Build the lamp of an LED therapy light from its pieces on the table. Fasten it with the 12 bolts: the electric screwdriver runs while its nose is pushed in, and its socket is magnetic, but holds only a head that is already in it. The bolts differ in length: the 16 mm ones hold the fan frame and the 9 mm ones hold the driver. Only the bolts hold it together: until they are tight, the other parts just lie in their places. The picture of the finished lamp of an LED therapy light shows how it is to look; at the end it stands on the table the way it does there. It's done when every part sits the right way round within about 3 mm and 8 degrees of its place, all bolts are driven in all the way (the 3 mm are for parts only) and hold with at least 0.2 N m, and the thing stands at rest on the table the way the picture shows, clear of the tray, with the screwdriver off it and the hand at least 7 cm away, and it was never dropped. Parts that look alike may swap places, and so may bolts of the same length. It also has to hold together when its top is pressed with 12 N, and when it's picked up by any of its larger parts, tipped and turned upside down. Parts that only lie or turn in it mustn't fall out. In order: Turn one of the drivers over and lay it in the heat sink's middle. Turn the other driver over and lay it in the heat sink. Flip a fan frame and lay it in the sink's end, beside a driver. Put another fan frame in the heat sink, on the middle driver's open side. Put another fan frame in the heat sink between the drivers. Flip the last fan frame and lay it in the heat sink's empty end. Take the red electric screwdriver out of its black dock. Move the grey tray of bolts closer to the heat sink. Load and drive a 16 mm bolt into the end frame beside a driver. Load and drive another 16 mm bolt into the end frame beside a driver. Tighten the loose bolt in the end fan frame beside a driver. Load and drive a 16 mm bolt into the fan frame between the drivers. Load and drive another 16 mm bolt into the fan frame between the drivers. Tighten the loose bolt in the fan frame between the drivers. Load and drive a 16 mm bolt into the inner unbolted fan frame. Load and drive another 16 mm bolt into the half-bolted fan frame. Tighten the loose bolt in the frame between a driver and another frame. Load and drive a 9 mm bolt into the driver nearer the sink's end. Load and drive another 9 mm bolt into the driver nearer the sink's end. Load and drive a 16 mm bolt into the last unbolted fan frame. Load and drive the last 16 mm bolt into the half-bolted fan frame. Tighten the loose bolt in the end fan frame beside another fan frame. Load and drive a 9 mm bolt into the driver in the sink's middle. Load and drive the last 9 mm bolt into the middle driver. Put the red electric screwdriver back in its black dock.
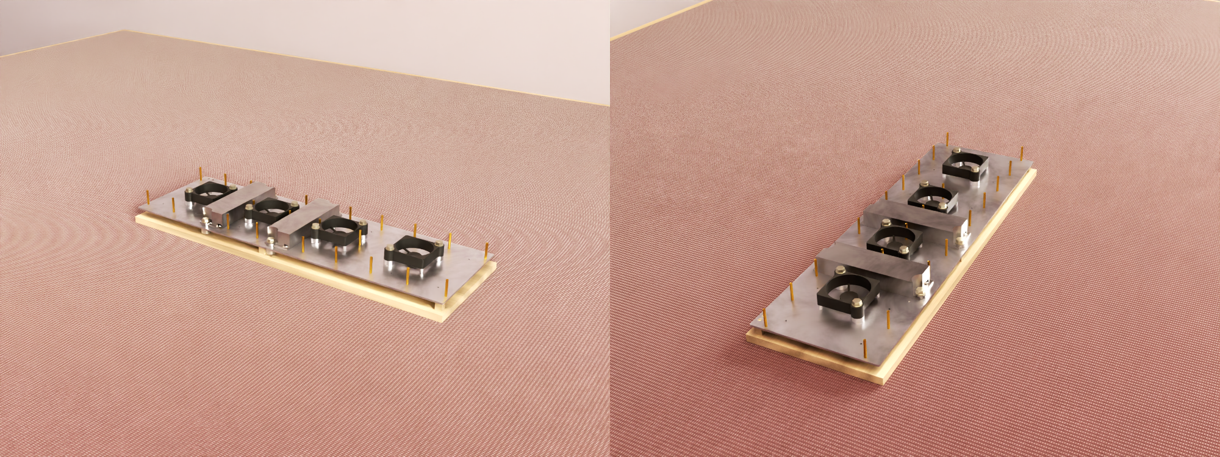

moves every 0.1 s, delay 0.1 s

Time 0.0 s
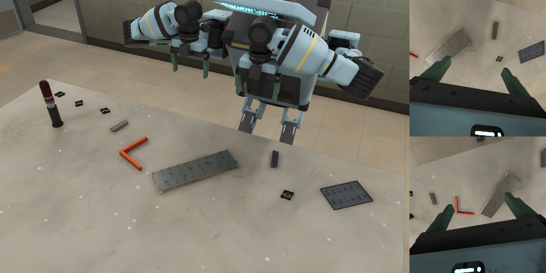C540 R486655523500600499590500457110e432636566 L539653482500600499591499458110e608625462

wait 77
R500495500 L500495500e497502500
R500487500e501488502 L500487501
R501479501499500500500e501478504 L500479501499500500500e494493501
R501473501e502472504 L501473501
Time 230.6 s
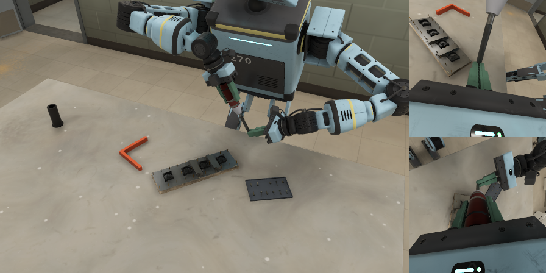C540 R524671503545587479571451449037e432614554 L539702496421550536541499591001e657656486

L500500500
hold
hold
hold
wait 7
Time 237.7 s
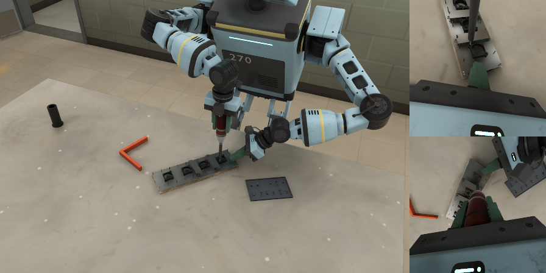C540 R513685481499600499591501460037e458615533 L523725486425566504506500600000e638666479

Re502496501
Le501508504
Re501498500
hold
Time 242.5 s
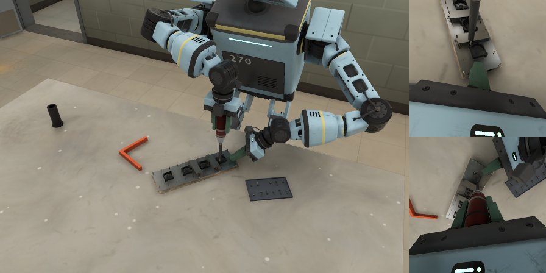C540 R513686481499600499591501460037e458614533 L523725486425566504506500600000e639671481

R500502499
R499504500
R499505500
hold
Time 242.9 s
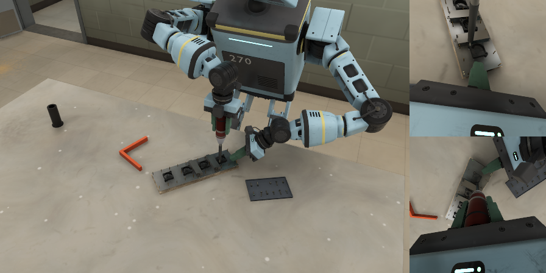C540 R512688481499600499591501460037e458615533 L523725486425566504506500600000e639671481

R500500500
hold
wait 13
R500500500
hold
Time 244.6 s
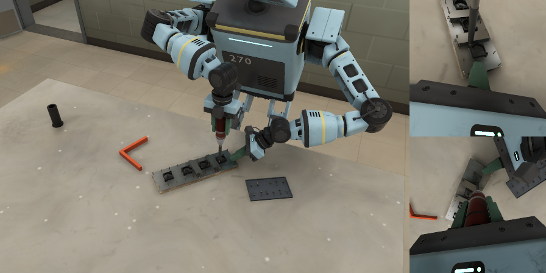C540 R512688481499600499591501460037e458615532 L523725486425566504506500600000e639671481

R500500501
R500501500
R500501500
R500502500
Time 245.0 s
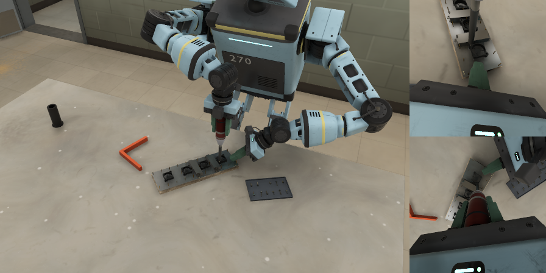C540 R512689481499600499591501460037e458616532 L523725486425566504506500600000e639671481

R500502500 L501503500
R500502500
L501504500
R500499500
hold
hold
R500499499
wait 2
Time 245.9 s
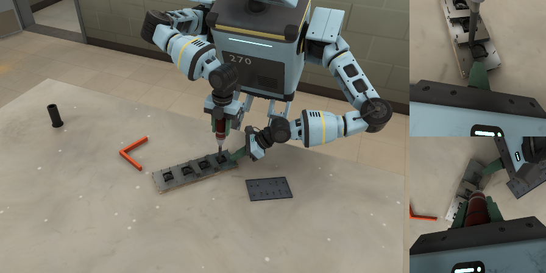C540 R512689481499600499591501460037e458616532 L523725486425566504506500600000e639671481

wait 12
R500500499
R500500498
R500500498
hold
